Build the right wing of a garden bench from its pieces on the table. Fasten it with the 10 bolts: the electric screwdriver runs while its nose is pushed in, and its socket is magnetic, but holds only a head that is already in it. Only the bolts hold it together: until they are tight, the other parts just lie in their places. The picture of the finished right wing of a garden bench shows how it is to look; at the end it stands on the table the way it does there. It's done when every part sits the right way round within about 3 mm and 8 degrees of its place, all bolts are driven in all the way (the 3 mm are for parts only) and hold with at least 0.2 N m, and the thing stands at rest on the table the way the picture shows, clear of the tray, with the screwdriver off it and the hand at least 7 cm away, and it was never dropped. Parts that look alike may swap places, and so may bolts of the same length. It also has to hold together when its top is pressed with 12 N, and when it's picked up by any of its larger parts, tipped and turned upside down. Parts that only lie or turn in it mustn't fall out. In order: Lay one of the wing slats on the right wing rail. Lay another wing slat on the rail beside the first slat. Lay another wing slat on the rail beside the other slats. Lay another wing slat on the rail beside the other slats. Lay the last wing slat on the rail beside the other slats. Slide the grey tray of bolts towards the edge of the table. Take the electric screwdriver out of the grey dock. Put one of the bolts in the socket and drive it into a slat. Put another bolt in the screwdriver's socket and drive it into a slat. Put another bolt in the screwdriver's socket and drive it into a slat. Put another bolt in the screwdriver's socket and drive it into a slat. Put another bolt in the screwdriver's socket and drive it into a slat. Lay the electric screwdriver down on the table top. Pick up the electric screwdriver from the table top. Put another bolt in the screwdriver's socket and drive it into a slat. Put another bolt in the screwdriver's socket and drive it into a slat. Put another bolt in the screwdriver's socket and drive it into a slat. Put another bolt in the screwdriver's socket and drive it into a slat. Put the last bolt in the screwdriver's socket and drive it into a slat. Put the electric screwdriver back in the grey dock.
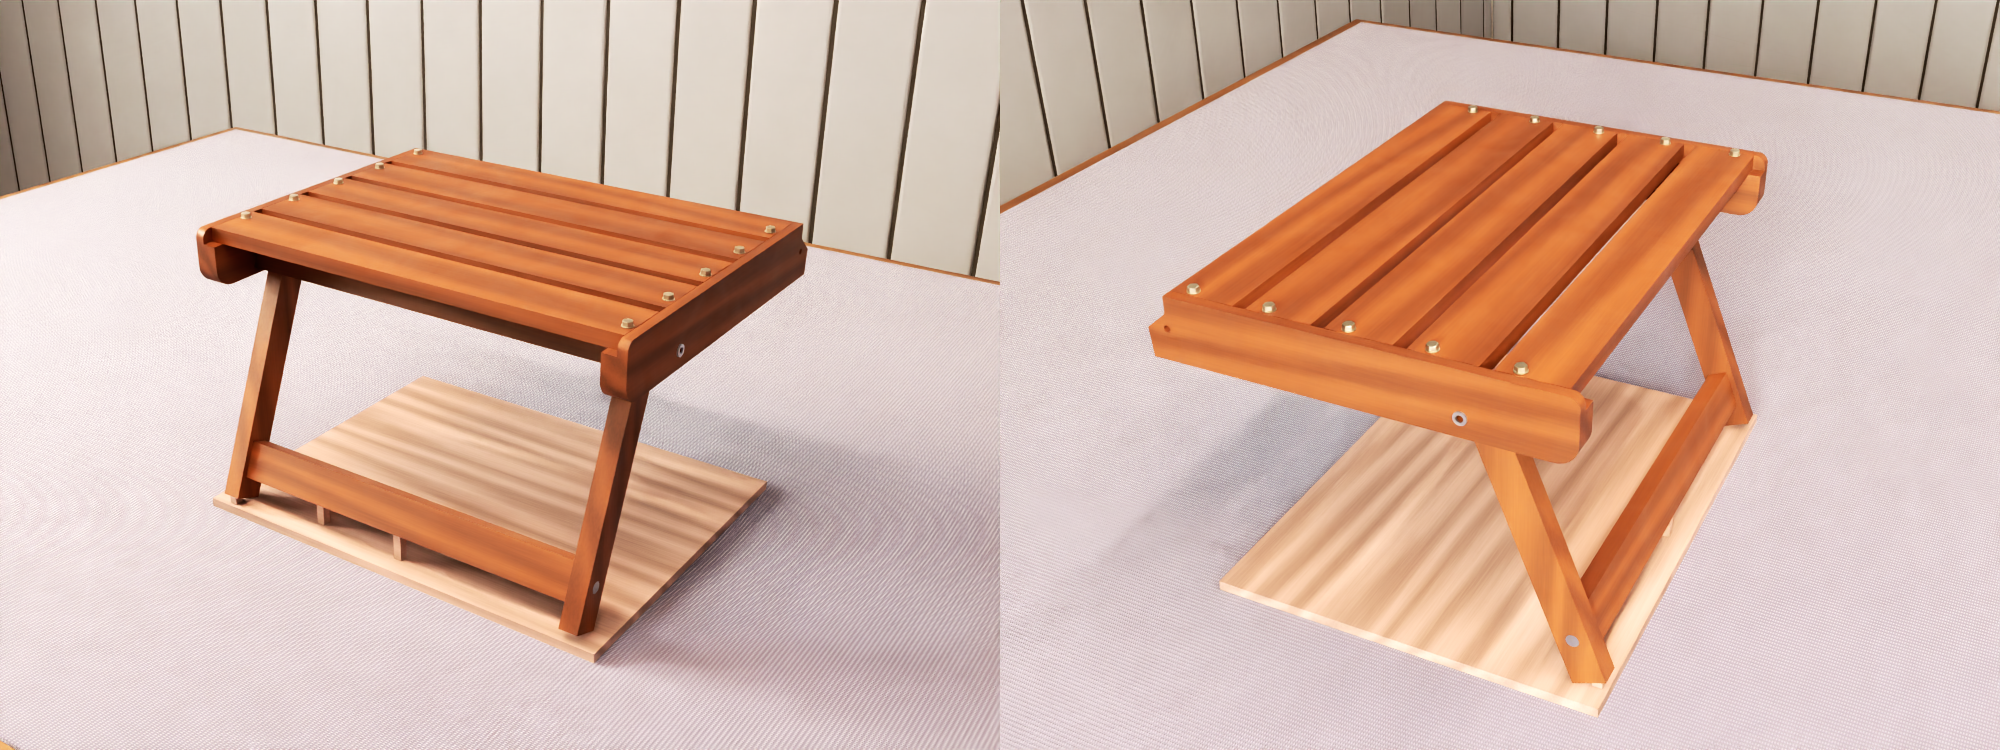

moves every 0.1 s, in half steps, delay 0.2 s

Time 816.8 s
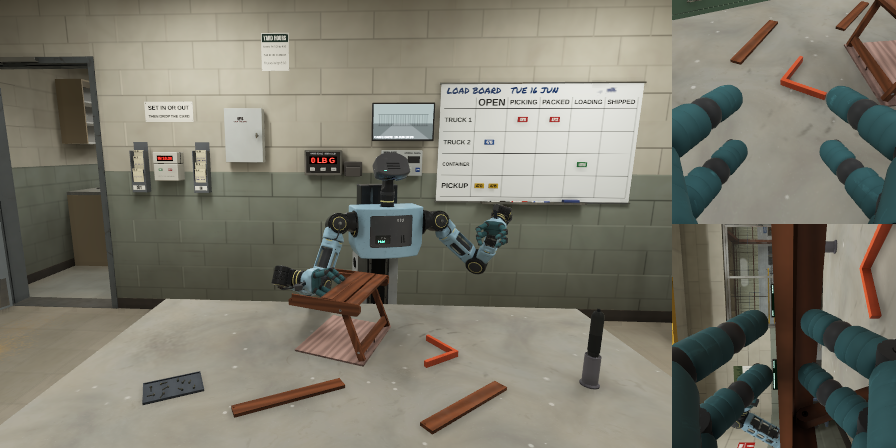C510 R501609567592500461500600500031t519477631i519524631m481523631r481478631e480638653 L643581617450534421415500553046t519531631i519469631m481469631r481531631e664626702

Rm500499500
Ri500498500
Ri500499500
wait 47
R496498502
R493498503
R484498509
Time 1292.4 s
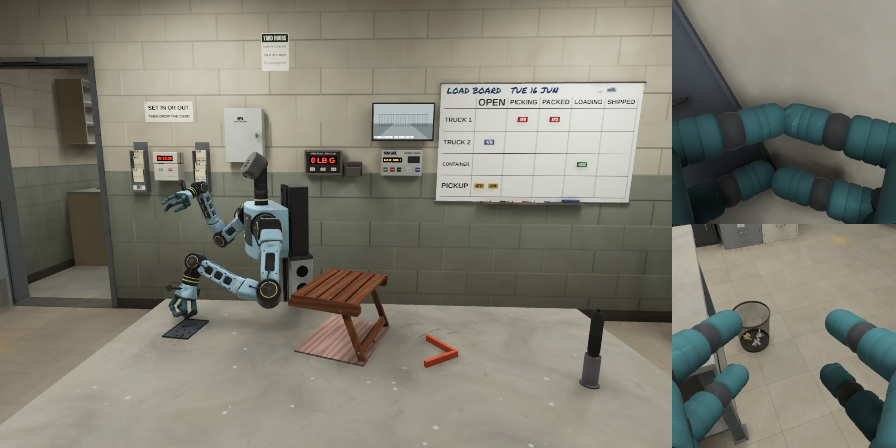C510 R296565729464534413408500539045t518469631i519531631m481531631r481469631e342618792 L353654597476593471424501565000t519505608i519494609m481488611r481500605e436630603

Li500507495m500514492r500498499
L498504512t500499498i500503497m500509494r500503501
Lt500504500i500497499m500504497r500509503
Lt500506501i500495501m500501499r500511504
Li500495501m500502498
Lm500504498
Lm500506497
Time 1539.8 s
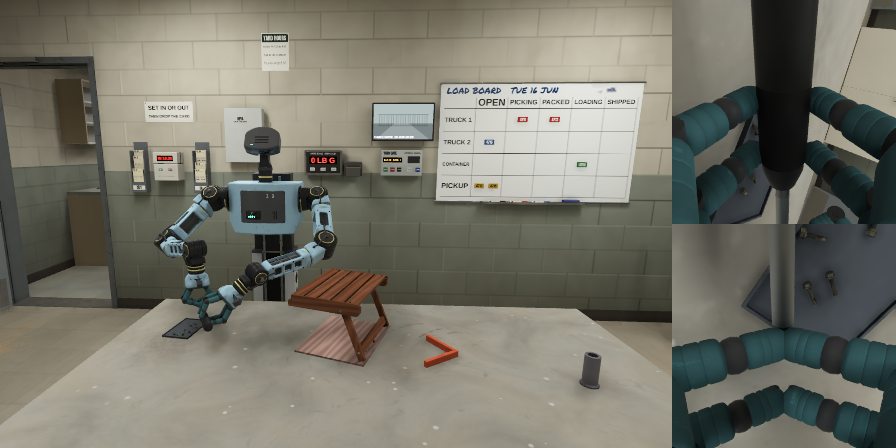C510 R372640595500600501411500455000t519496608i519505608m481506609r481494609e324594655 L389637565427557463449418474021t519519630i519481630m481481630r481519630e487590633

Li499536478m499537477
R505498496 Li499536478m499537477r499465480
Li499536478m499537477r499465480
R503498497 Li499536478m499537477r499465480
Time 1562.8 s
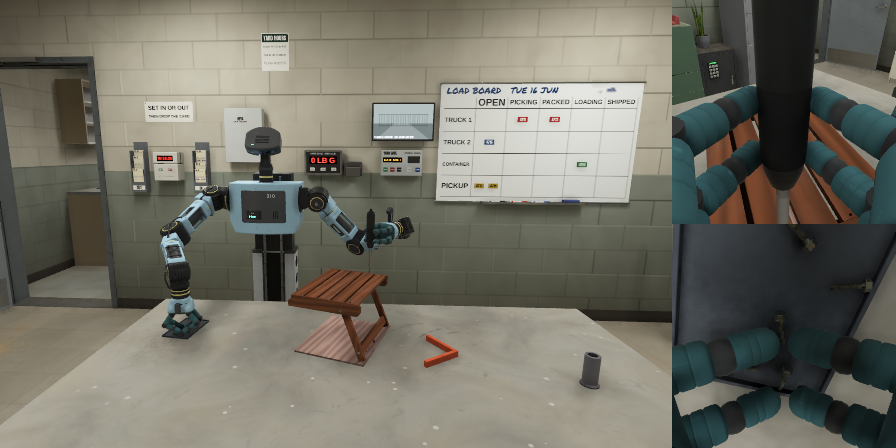C510 R367654570501600500599499511004t519490609i519510609m481510609r481490609e338582638 L530574598434501425425500566021t519519630i519482630m481482630r481519630e524602696

L500502489
L500504494
L497504499
L496504502
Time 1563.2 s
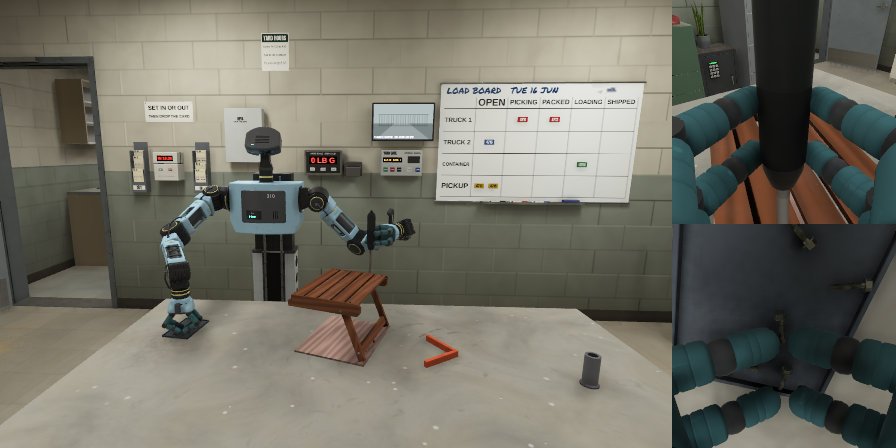C510 R367654570501600500599499511004t519490609i519510609m481510609r481490609e338582638 L531575595434501425425500566021t519519630i519482630m481482630r481519630e525601694

L497502503
L497502503
hold
hold
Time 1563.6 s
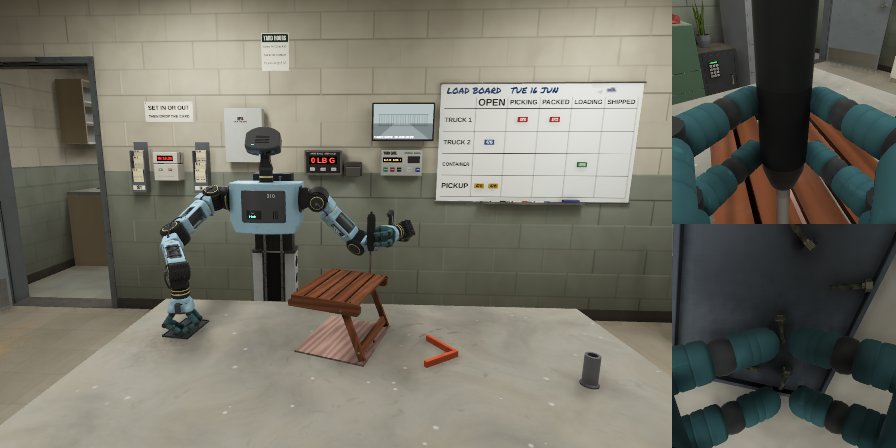C510 R367654570501600500599499511004t519490609i519510609m481510609r481490609e338582638 L531576595434501425425500566021t519519630i519482630m481482630r481519630e524602694

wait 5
L499498503
L499500503
L499502503
L497504503
L497504503
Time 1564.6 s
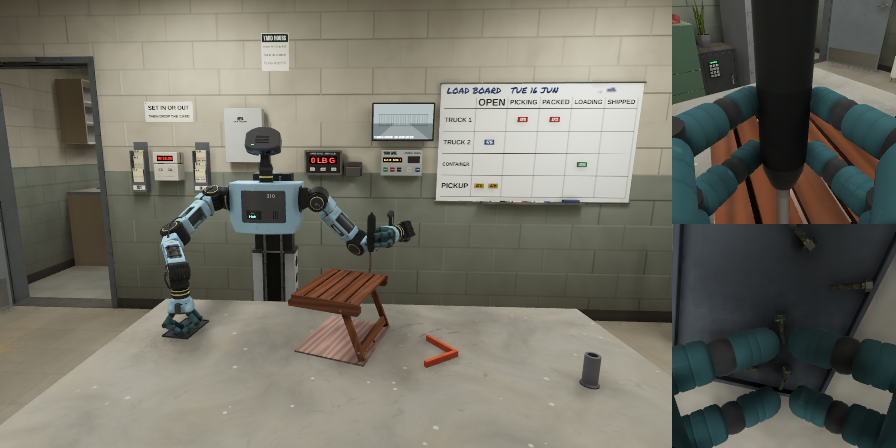C510 R367654570501600500599499511004t519490609i519510609m481510609r481490609e338582638 L531576595434501425425500566021t519519630i519482630m481482630r481519630e524602694

L499504503
L499504503
hold
L497502503
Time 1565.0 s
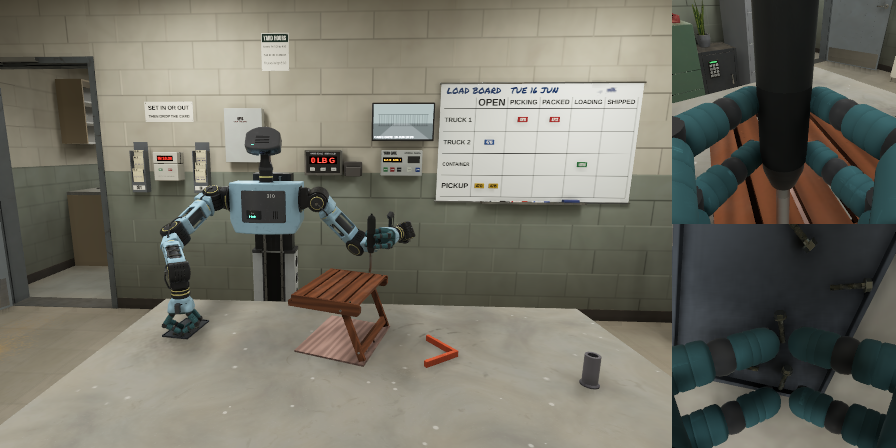C510 R367654570501600500599499511004t519490609i519510609m481510609r481490609e338582638 L531578595434501425425500566021t519519630i519482630m481482630r481519630e524602694

L497504503
hold
L498506501i500535479
L498506501
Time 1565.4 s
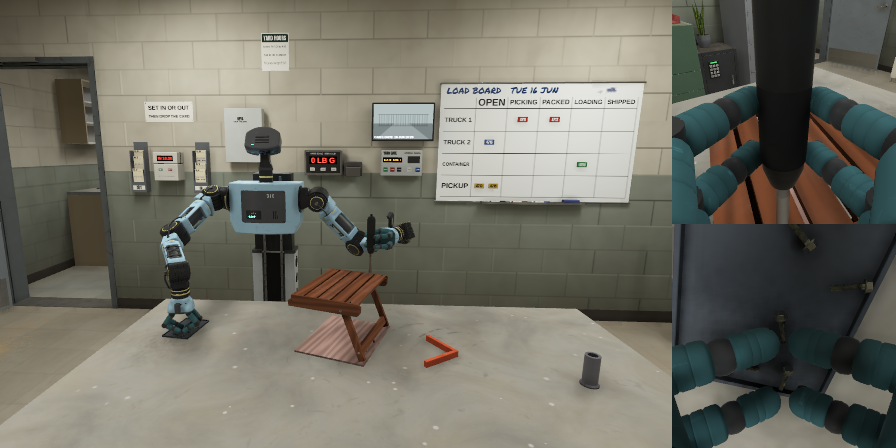C510 R367653570501600500599499511004t519490609i519510609m481510609r481490609e338582638 L530578595434501425425500566021t519519630i519482630m481482630r481519630e524602694

L498508501
hold
hold
hold
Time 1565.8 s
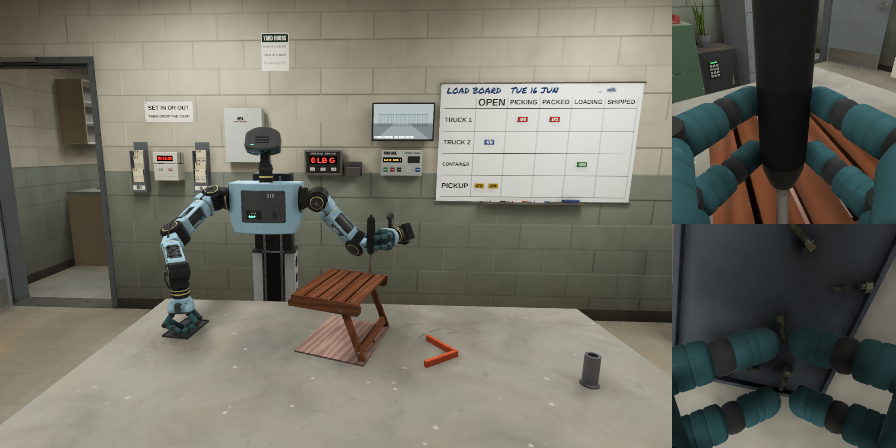C510 R367653570501600500599499511004t519490609i519510609m481510609r481490609e338582638 L530579595434501425425500566021t519519630i519482630m481482630r481519630e523603694

L499506503
hold
hold
hold
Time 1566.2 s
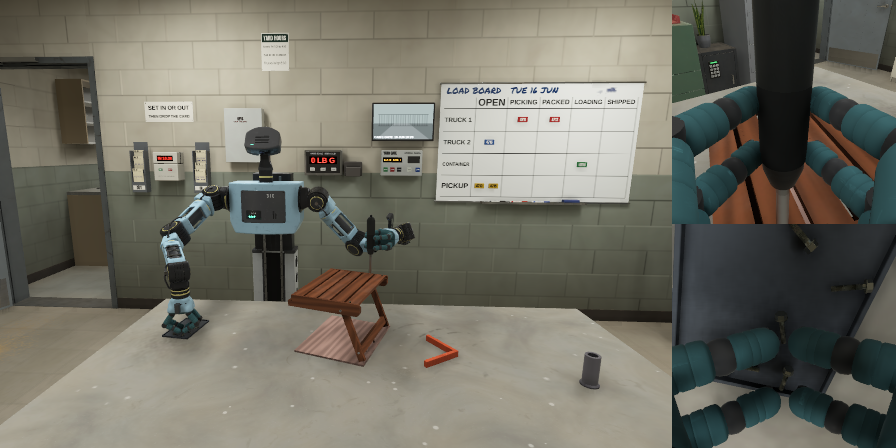C510 R367653570501600500599499511004t519490609i519510609m481510609r481490609e338582638 L530579595434501425425500566021t519519630i519482630m481482630r481519630e523603694

L500506500
hold
hold
hold
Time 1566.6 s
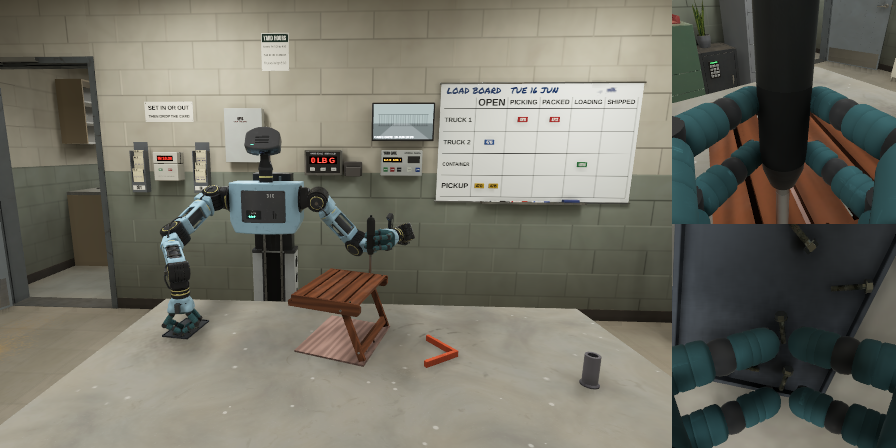C510 R367653570501600500599499511004t519490609i519510609m481510609r481490609e338582638 L530579595434501425425500566021t519519630i519482630m481482630r481519630e523603694

Lm500536479
hold
L499506503
hold
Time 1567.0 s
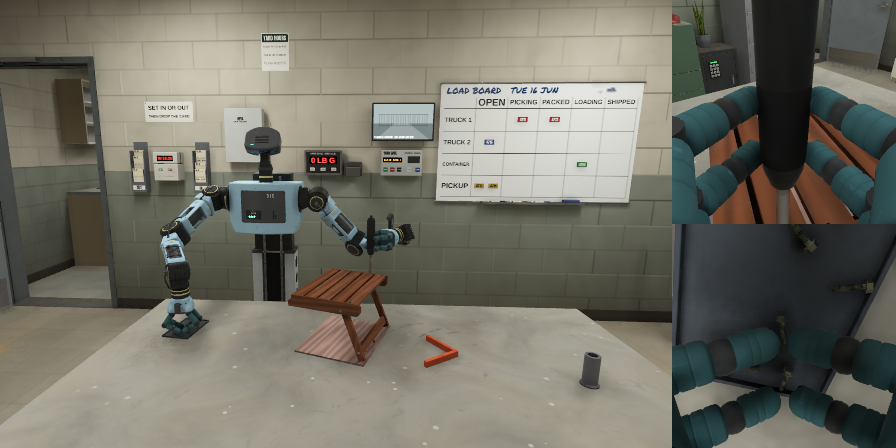C510 R367653570501600500599499511004t519490609i519510609m481510609r481490609e338582638 L530579595434501425425500566021t519519630i519482630m481482630r481519630e523603694

hold
hold
hold
hold
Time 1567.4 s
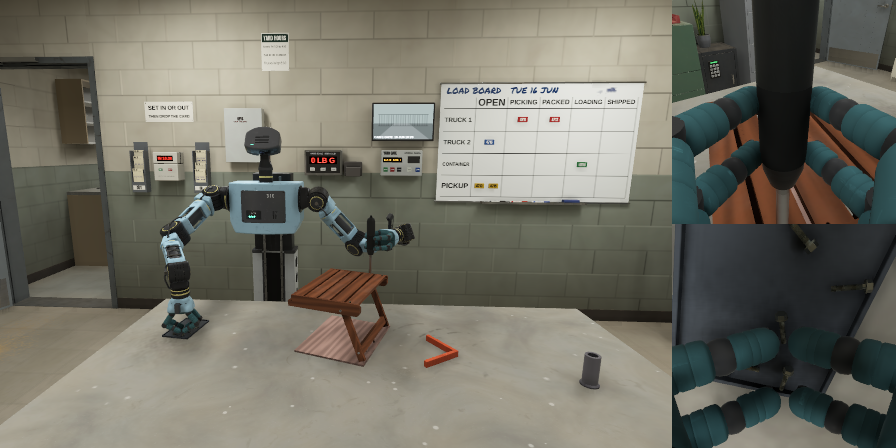C510 R367653570501600500599499511004t519490609i519510609m481510609r481490609e338582638 L530579595434501425425500566021t519519630i519482630m481482630r481519630e523603694

hold
hold
hold
hold
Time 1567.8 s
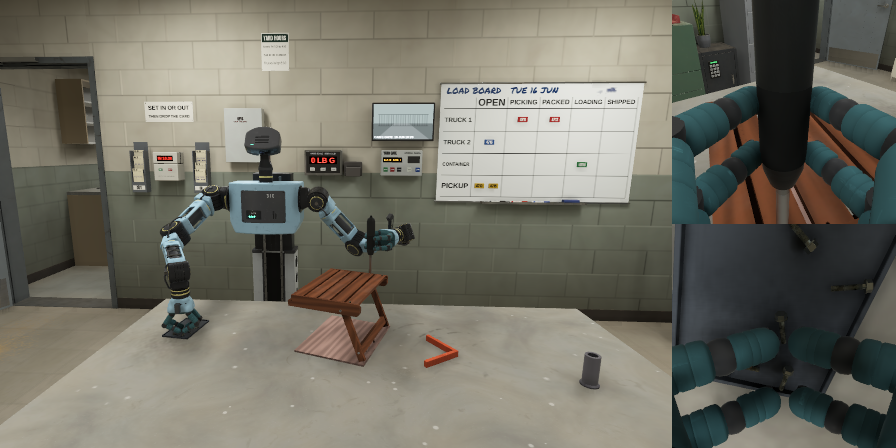C510 R367653570501600500599499511004t519490609i519510609m481510609r481490609e338582638 L530579595434501425425500566021t519519630i519482630m481482630r481519630e523603694

L498506501
hold
hold
L501506502
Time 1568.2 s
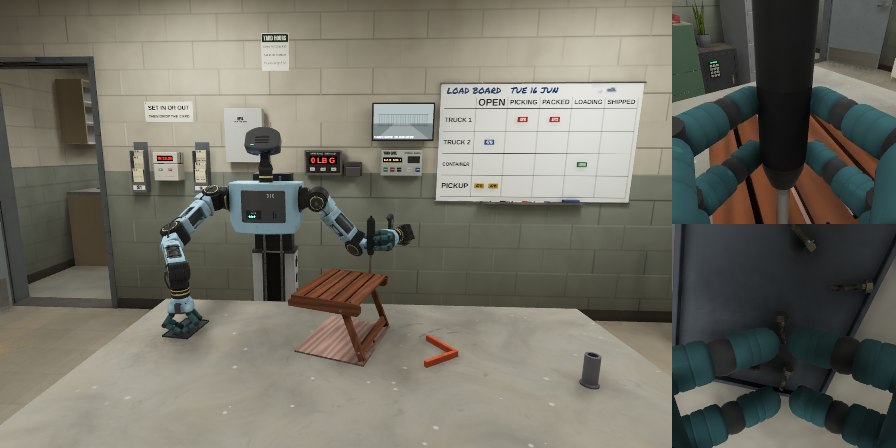C510 R367653570501600500599499511004t519490609i519510609m481510609r481490609e338582638 L530579595434501425425500566021t519519630i519482630m481482630r481519630e523603694

hold
hold
hold
hold
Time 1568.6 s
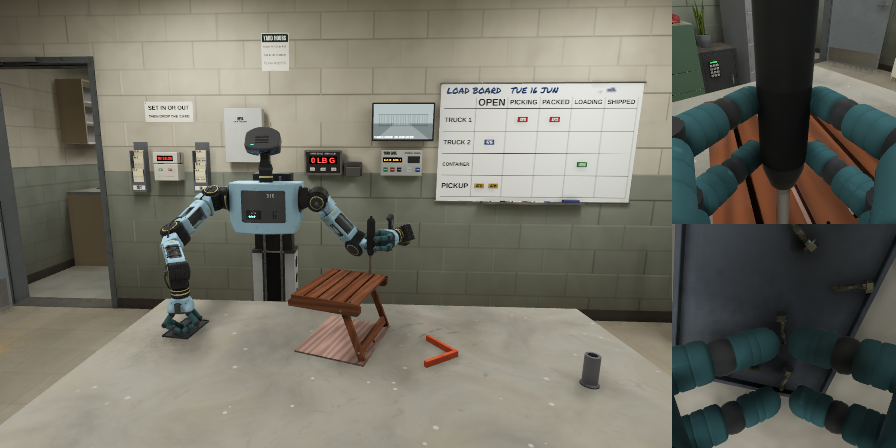C510 R367653570501600500599499511004t519490609i519510609m481510609r481490609e338582638 L530580595434501425425500566021t519519630i519482630m481482630r481519630e523603694

hold
L499506503
hold
hold
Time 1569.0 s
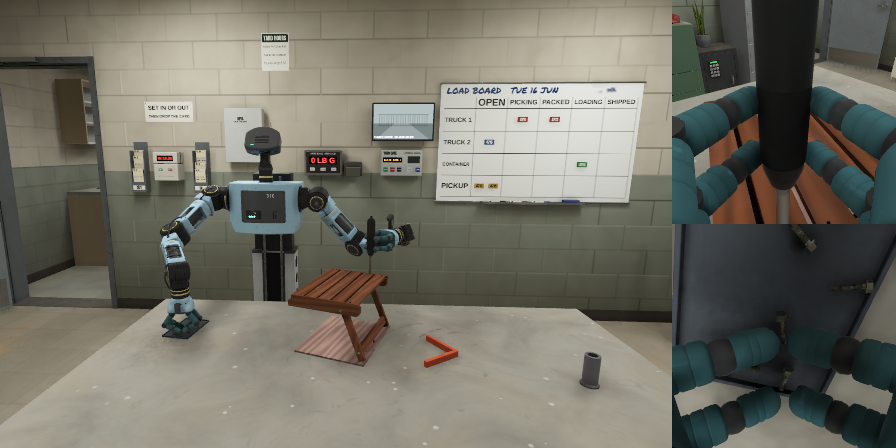C510 R367653570501600500599499511004t519490609i519510609m481510609r481490609e338582638 L530580595434501425425500566021t519519630i519482630m481482630r481519630e523603694

hold
L498506501
hold
hold
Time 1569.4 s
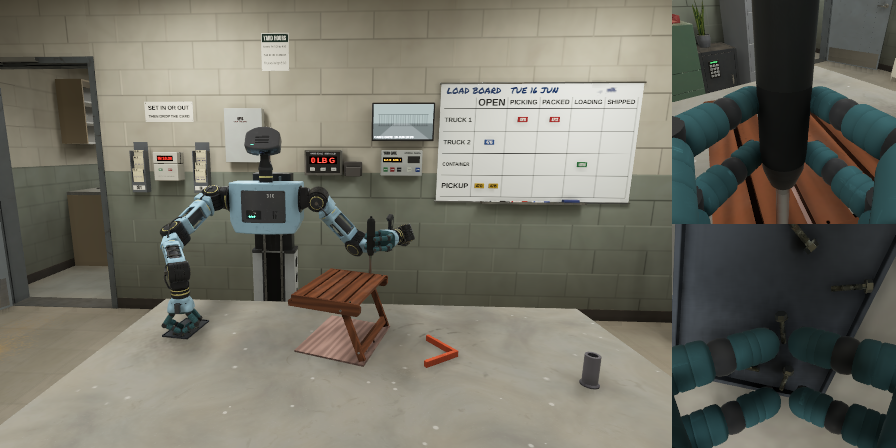C510 R367653570501600500599499511004t519490609i519510609m481510609r481490609e338582638 L530580595434501425425500566021t519519630i519482630m481482630r481519630e523603694

hold
hold
hold
L499506503
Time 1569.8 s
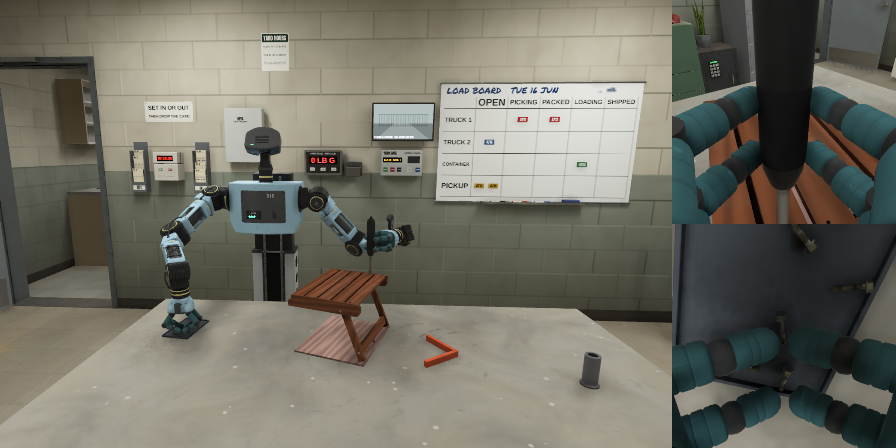C510 R367653570501600500599499511004t519490609i519510609m481510609r481490609e338582638 L530580595434501425425500566021t519519630i519482630m481482630r481519630e523603694

hold
hold
hold
hold
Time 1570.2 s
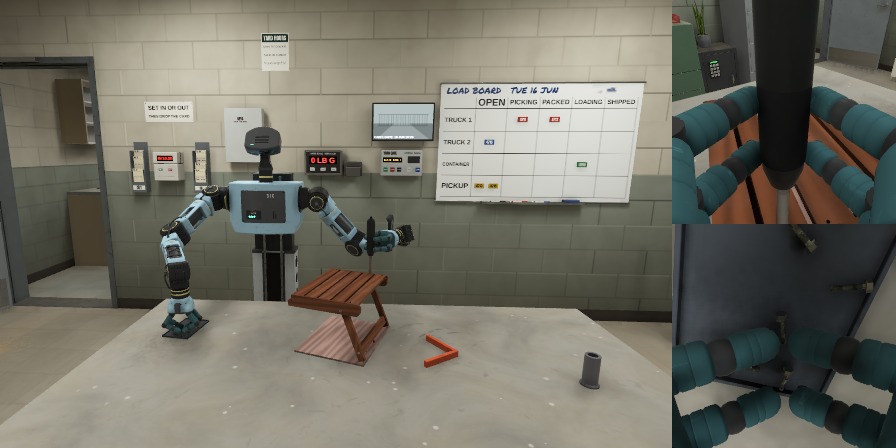C510 R367653570501600500599499511004t519490609i519510609m481510609r481490609e338582638 L530580595434501425425500566021t519519630i519482630m481482630r481519630e523603694

L500506500
hold
hold
L499506503
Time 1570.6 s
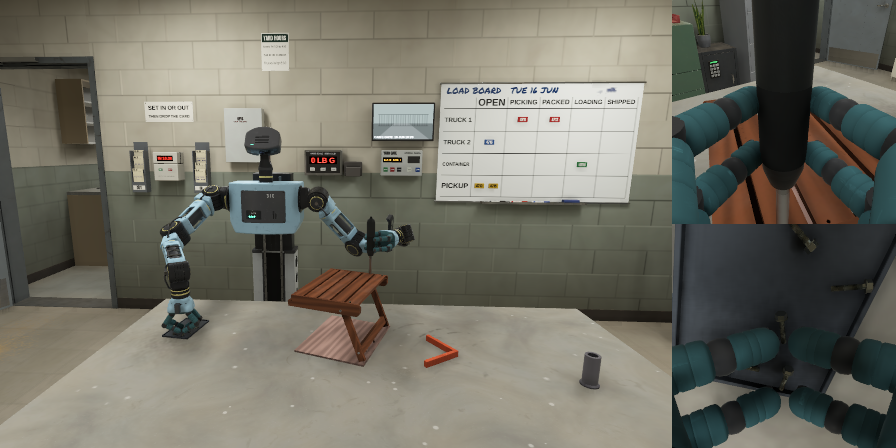C510 R367653570501600500599499511004t519490609i519510609m481510609r481490609e338582638 L530580595434501425425500566021t519519630i519482630m481482630r481519630e523603694

hold
Lt500476489i500534480r500464479
Li500533482m500534481r500462478
hold
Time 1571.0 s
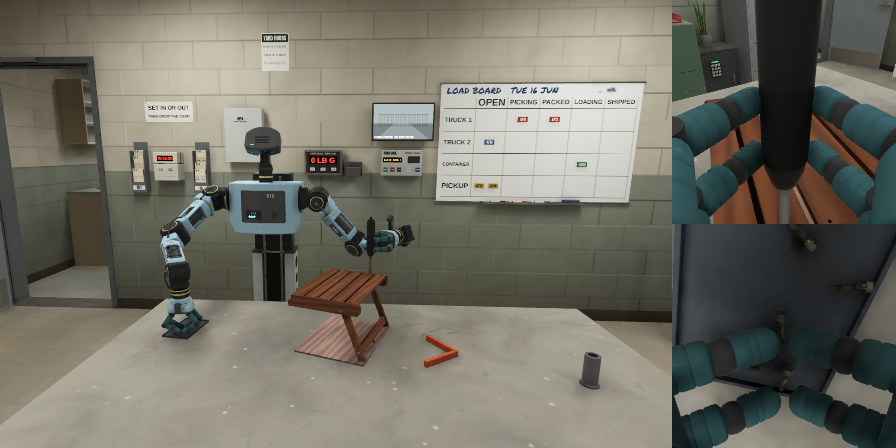C510 R367653570501600500599499511004t519490609i519510609m481510609r481490609e338582638 L530580595434501425425500566021t519521630i519483629m481482629r481520631e523603695

Li500534481m500535480r500463478
Li500535480
Lm500536479r500464479
hold
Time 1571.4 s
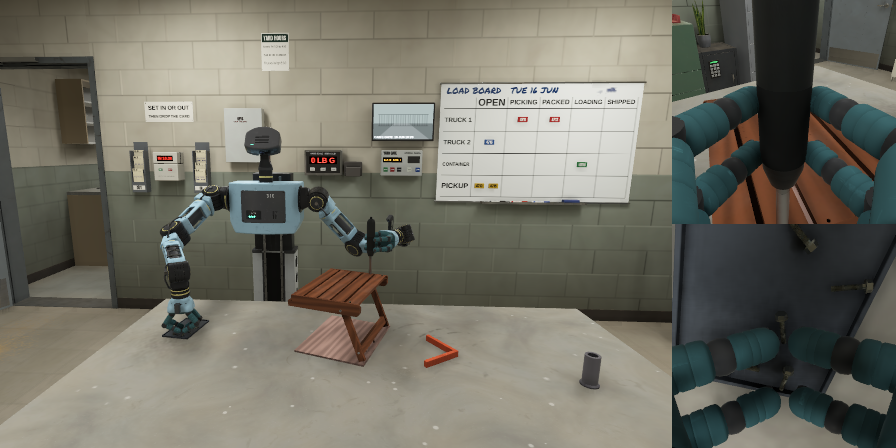C510 R367653570501600500599499511004t519490609i519510609m481510609r481490609e338582638 L530580595434501425425500566021t519519630i519482630m481482630r481519630e523603694

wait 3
L498488501
L498442501
L498414501
L499424503
hold
hold
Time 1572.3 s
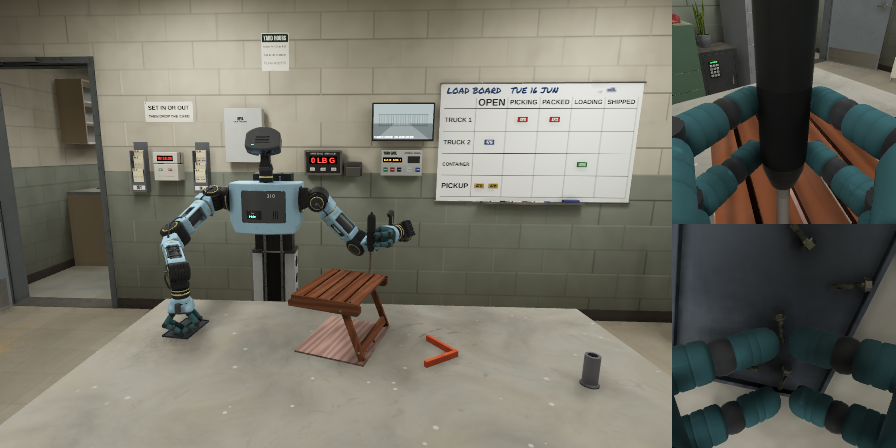C510 R368654570501600500599499511004t519490609i519510609m481510609r481490609e338582638 L531572595434501425425500566021t519519630i519482630m481482630r481519630e526600693

hold
hold
hold
hold
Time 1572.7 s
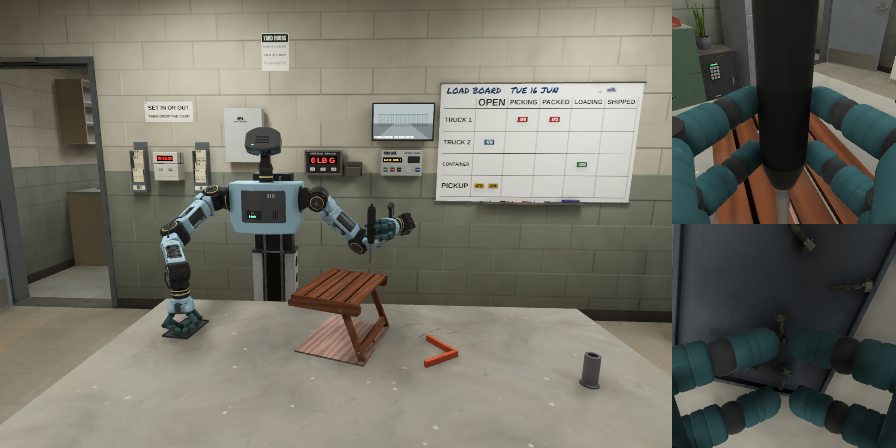C510 R367653570501600500599499511004t519490609i519510609m481510609r481490609e338582638 L531569595434501425425500566021t519519630i519482630m481482630r481519630e526600693

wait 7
Lr501464478
hold
hold
L497496503
hold
hold
hold
hold
Li501535480
Li501535480
Li501535480
Li501535480
Li501535480
Li501535480
Li501535480
Li501535480
Li501535480
Li501535480r501464478
Li501535480r501464478
Li501535480r501464478
Li501535480r501464478
Li501535480r501464478
Li501535480r501464478
Li501535480r501464478
Li501535480r501464478
Li501535480r501464478
Li501535480r501464478
Li501535480r501464478
Li501535480r501464478
Li501535480r501464478
Li501535480r501464478
Li501535480r501464478
Li501535480r501464478
Li501535480r501464478
Li501535480m501535480r501464478
Li501535480m501535480r501464478
Li501535480r501464478
Li501535480r501464478
Li501535480r501464478
Li501535480r501464478
Li501535480r501464478
Li501535480m501536480r501464478
Li501535480m501536480r501464478
Li501535480m501536479r501464478
Li501535480m501536479r501464478
Li501535480m501536479r501464478
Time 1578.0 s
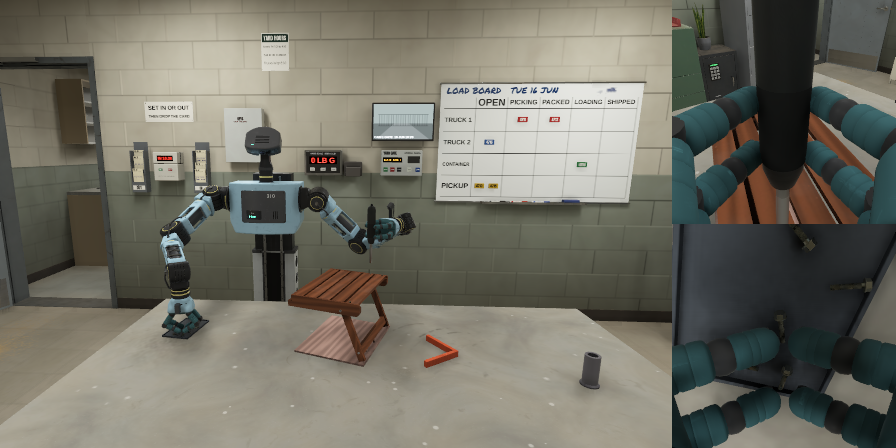C510 R367654570501600500599499511004t519490609i519510609m481510609r481490609e338582638 L531569595434501425425500566021t519519630i519482630m481481630r481519630e526600693

Li501535480m501536479r501464478
Li501535480m501536479r501464478
Li501535480m501536479r501464478
Li501535480m501536479r501464478
Li501535480m501536479r501464478
Li501535480m501536479r501464478
Li501535480m501536479r501464478
Li501535480m501536479r501464478
Li501535480m501536479r501464478
Li501535480m501536479r501464478
Li501535480m501536479r501464478
Li501535480m501536479r501464478
Li501535480m501536479r501464478
Li501535480m501536479r501464478
Li501535480m501536479r501464478
Li501535480m501536479r501464478
Li501535480m501536479r501464478
Li501535480m501536479r501464478
Li501535480m501536479r501464478
Li501535480m501536479r501464478
Li501535480m501536479r501464478
Li501535480m501536479r501464478
Li501535480m501536479r501464478
Li501535480m501536479r501464478
Li501535480m501536479r501464478
Li501535480m501536479r501464478
R497498503498498501500t500499500i500501500r500499500 Li501535480m501536479r501464478
R497498503494496500500 Li501535480m501536479r501464478
R498500505488494498500t500498500i500502500m500501500r500498500 Li501535480m501536479r501464478
R498500505481492497500 Li501535480m501536479r501464478
R499502509476488495500 Li501535480m501536479r501464478
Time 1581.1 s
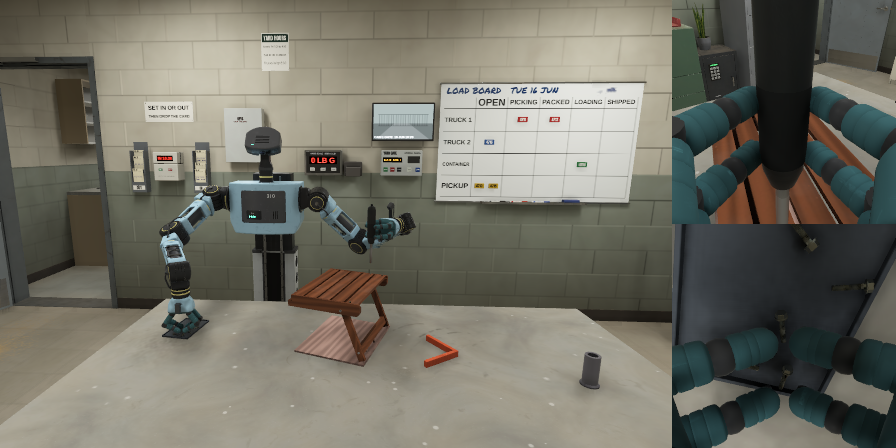C510 R367653570500600497599500512005t519489609i519511609m481510609r481489609e336582639 L531569595434501425425500566021t519519630i519482630m481481630r481519630e526600693

R499504507479490496500m500501500 Li501535480m501536479r501464478
R500506506486492497500 Li501535480m501536479r501464478
R499506503 Li501535480m501536479r501464478
R499506503 Li501535480m501536479r501464478
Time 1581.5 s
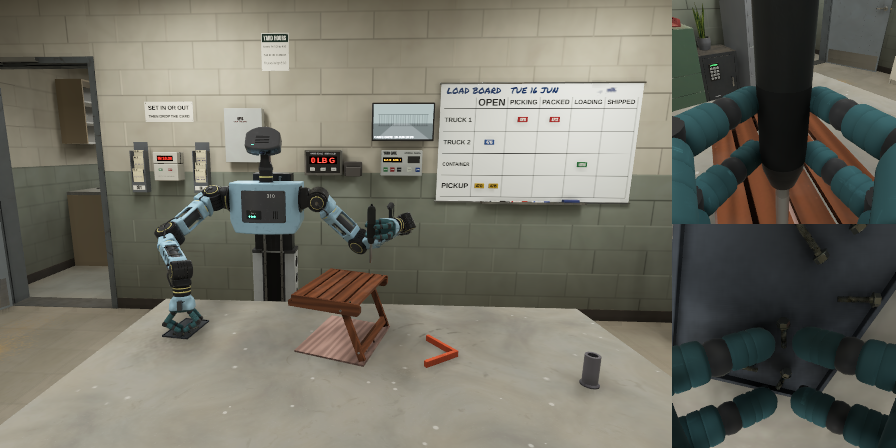C510 R367654570503599486598500518007t519488609i519512609m481512609r481488609e329584644 L530569595434501425425500566021t519519630i519482630m481481630r481519630e526600693

Li501535480m501536479r501464478
Li501535480m501536479r501464478
Li501535480m501536479r501464478
Rt500505501i500495500m500495500r500505500 Li501535480m501536479r501464478
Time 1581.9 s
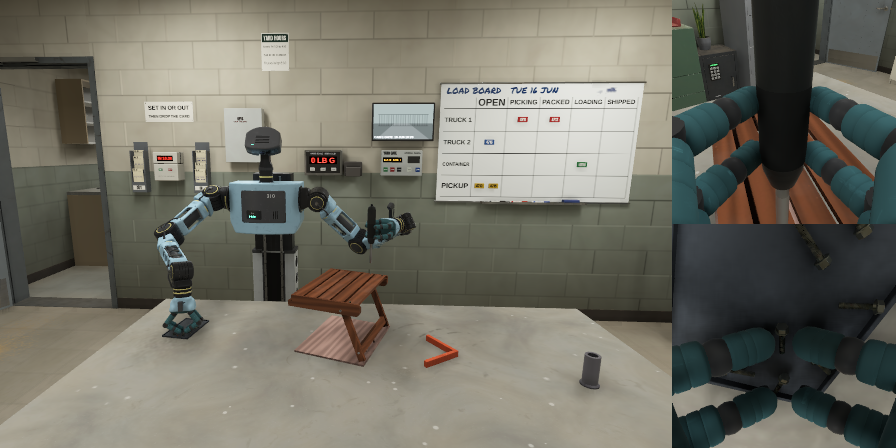C510 R367655571503599485598500519007t519488609i519512609m481512609r481488609e329584644 L531569595434501425425500566021t519519630i519482630m481481630r481519630e526600693

Li501535480m501536479r501464478
Rt500505500i500495500m500495500r500505500 Li501535480m501536479r501464478
Rt500505500i500495500m500495500r500505500 Li501535480m501536479r501464478
Rt500501498i500498498m500499498r500501498 Li501535480m501536479r501464478
Rm500499498r500501498 Li501535480m501536479r501464478
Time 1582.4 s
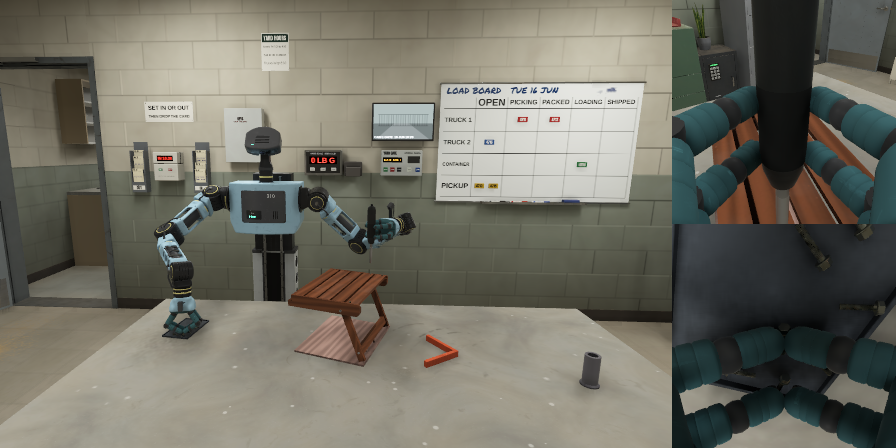C510 R367655571503599485598500519000t519493609i519507609m481507609r481493609e329584644 L531569595434501425425500566021t519519630i519482630m481481630r481519630e526600693

Rt500502499i500497498m500497498r500503498 Li501535480m501536479r501464478
Li501535480m501536479r501464478
Li501535480m501536479r501464478
Li501535480m501536479r501464478
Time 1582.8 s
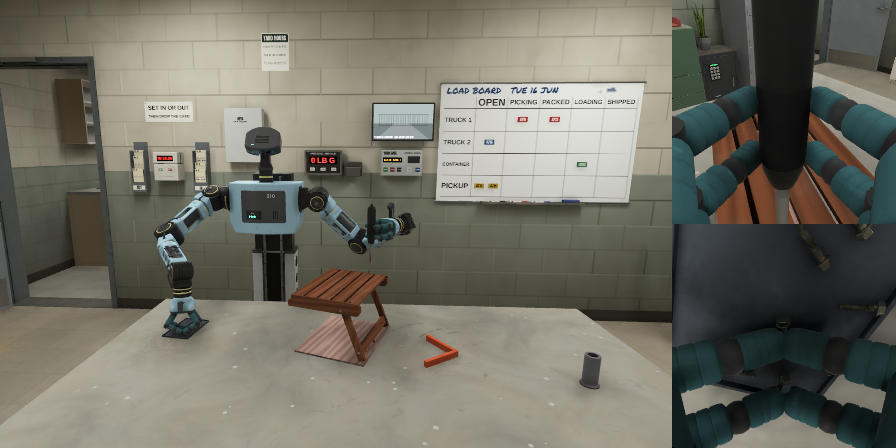C510 R367655571503599485598500519000t519495608i519505608m481506609r481494609e329584644 L531569595434501425425500566021t519519630i519482630m481481630r481519630e526600693

Li501535480m501536479r501464478
Li501535480m501536479r501464478
Li501535480m501536479r501464478
R495500504 Li501535480m501536479r501464478
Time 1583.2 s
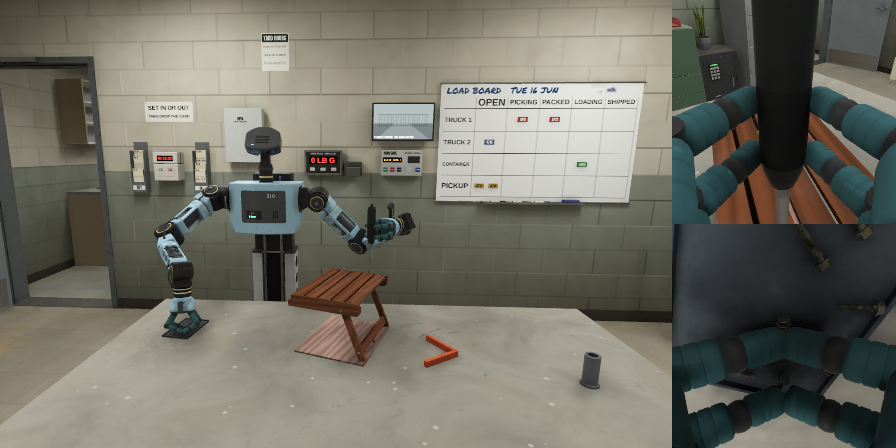C510 R367655571503599485598500519000t519495609i519505609m481506609r481494609e329584644 L531569595434501425425500566021t519519630i519482630m481481630r481519630e526600693

R493500509 Li501535480m501536479r501464478
R490500513 Li501535480m501536479r501464478
R488498518e482494508 Li501535480m501536479r501464478
R486498519 Li501535480m501536479r501464478e503496503
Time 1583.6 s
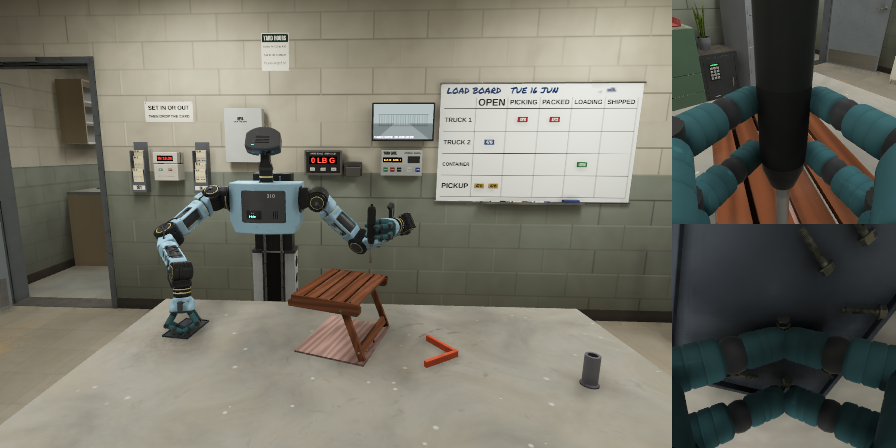C510 R367655571503599485598500519000t519495609i519505609m481506609r481494609e328585645 L531569595434501425425500566021t519519630i519482630m481481630r481519630e526600693

R484500520 Li501535480m501536479r501464478
R484500520 Li501535480m501536479r501464478
R485500521 Li501535480m501536479r501464478
R484498520 Li501535480m501536479r501464478
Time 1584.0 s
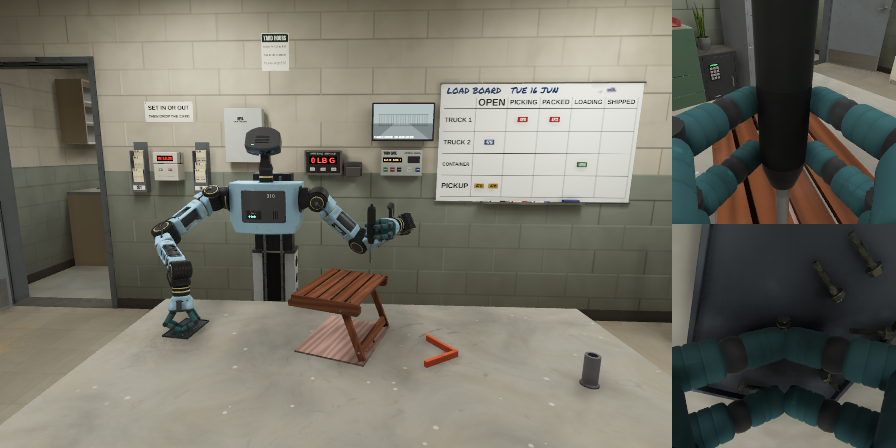C510 R364655574503599485598500519000t519495609i519505609m481506609r481494609e324584647 L531569595434501425425500566021t519519630i519482630m481481630r481519630e527599693

R486498519 Li501535480m501536479r501464478
R488498514 Li501535480m501536479r501464478
R491500510t500500499i500499499m500498499r500502499 Li501535480m501536479r501464478
Rt500499500i500500501m500499500r500501500 Li501535480m501536479r501464478
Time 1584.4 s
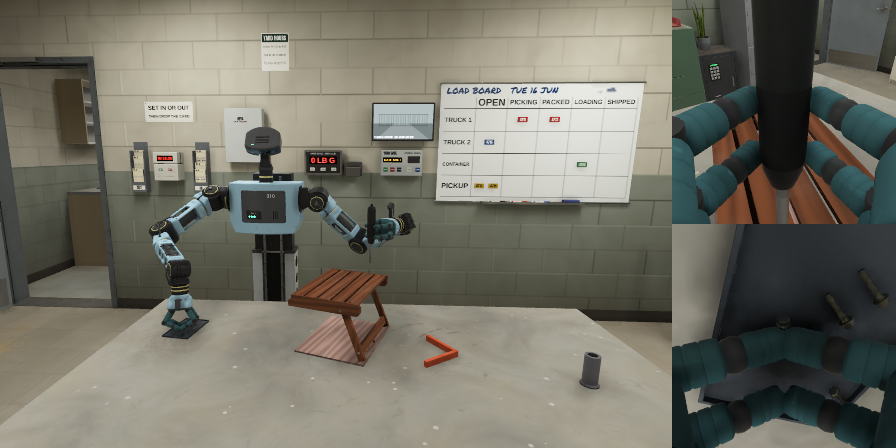C510 R362655577503599485598500519000t519495609i519505609m481506609r481494609e321583649 L531569595434501425425500566021t519519630i519482630m481481630r481519630e527599693

Rt500493500i500507500m500506500r500494500 Li501535480m501536479r501464478
Li501535480m501536479r501464478
Li501535480m501536479r501464478
Li501535480m501536479r501464478
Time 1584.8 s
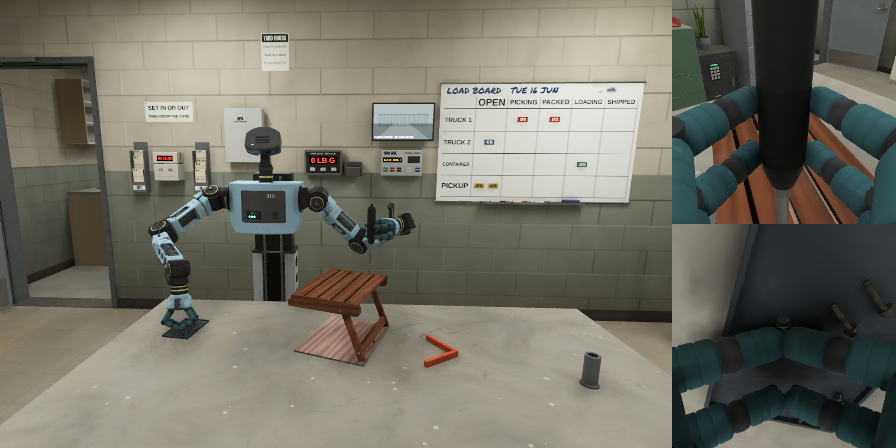C510 R362655578503599485598500519003t519490609i519509609m481510609r481490609e321583649 L531569595434501425425500566021t519519630i519482630m481481630r481519630e527599693

Rt500499500i500501500 Li501535480m501536479r501464478
Li501535480m501536479r501464478
Li501535480m501536479r501464478
Lt499477490i501535480m501536479r501464478
Li501535480m501536479r501464478
Li501535480m501536479r501464478
Li501535480m501536479r501464478
Li501535480m501536479r501464478
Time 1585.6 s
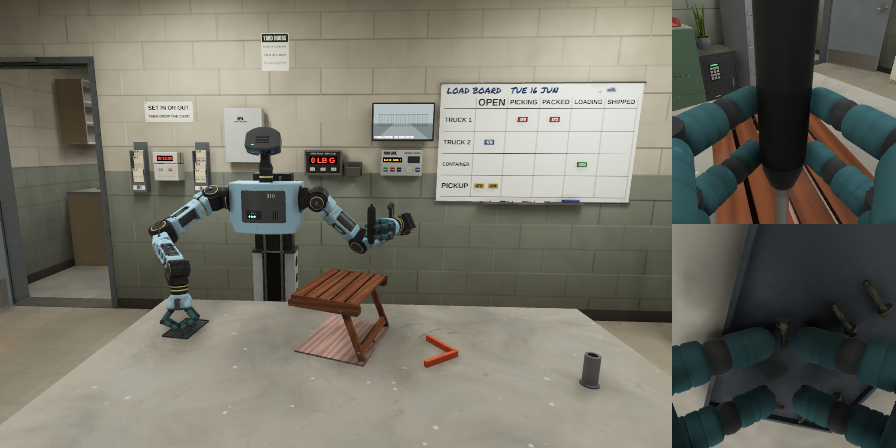C510 R362655578503599485598500519008t519488609i519512609m481512609r481488609e321583649 L531569595434501425425500566021t518519630i519482630m481481630r481519630e527599693

Li501535480m501536479r501464478
R499496503 Li501535480m501536479r501464478
R499492503i500499499m500499499r500501499 Li501535480m501536479r501464478
R498490501504500500500t500501500i500499500m500499500r500501500 Li501535480m501536479r501464478
R498488501512500502500 Li501535480m501536479r501464478
R497490499519500503500t500502499i500497499m500497499r500503499 Li501535480m501536479r501464478
R499494498521502504500t500503498i500495497m500495497r500505497 Li501535480m501536479r501464478
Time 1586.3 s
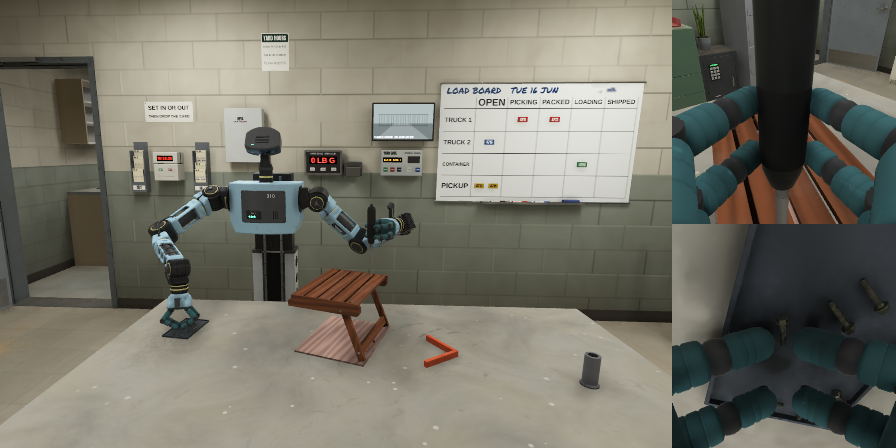C510 R362654578503599486598500519007t519488609i519512609m481512609r481488609e321583648 L531569595434501425425500566021t518519630i519482630m481481630r481519630e527599693

R500496500519500503500t500504497i500494496m500494496r500506496 Li501535480m501536479r501464478
R500498500514500503500i500495497m500495497r500505497 Li501535480m501536479r501464478
Rt500499501i500502502m500502502r500498502 Li501535480m501536479r501464478
Rt500498503 Li501535480m501536479r501464478
